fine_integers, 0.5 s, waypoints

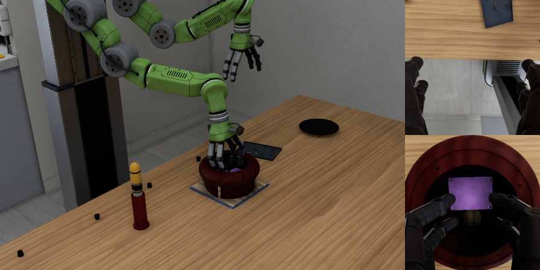R 589 53 79, 23 0 -97, 1 -100 0, 43, tips 19 -30 147, 18 30 147, -18 30 147, -18 -29 147. L 375 375 257, 0 0 -100, 0 -100 0, 126, tips 18 74 147, 18 -74 147, -18 -74 147, -18 74 147. Base. Camera 1554 -1019 883, -64 64 -43, 72 69 -4
58859,5264,7944,-31203,-107,-3591,4349,1857,-2978,14655,1842,2971,14673,-1842,2989,14680,-1842,-2940,14671,37477,37518,25666,31399,15,-17,12610,1842,7401,14657,1842,-7408,14653,-1842,-7408,14653,-1842,7408,14653,0,0,0

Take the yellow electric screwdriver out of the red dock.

58780,5234,10681,-31117,-95,-3793,4392,1855,-2972,14661,1842,3042,14712,-1842,3025,14687,-1842,-2976,14678,37497,37466,25672,31410,16,-7,12610,1842,7402,14656,1842,-7410,14652,-1842,-7410,14652,-1842,7410,14652,-9,9,0
